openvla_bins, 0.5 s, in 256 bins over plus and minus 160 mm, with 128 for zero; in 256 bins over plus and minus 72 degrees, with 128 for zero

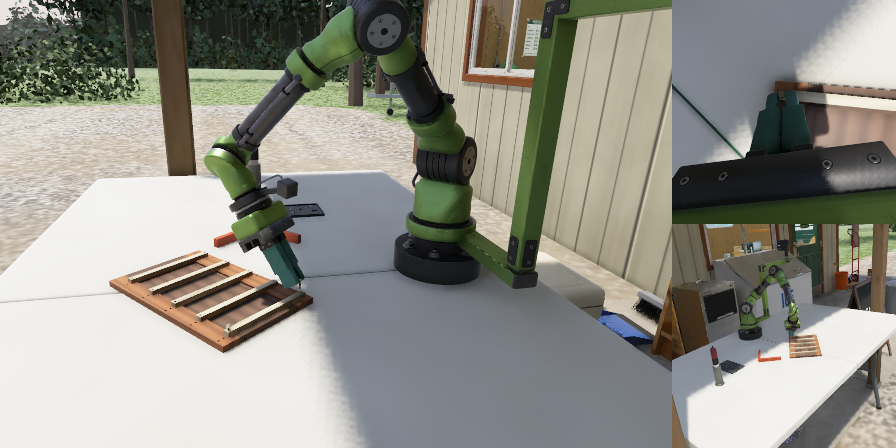R -72 88 775, 47 88 9, -40 30 -87, 6. Camera 382, 2 -94 -33

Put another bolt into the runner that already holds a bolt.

129 130 129 128 128 128 0
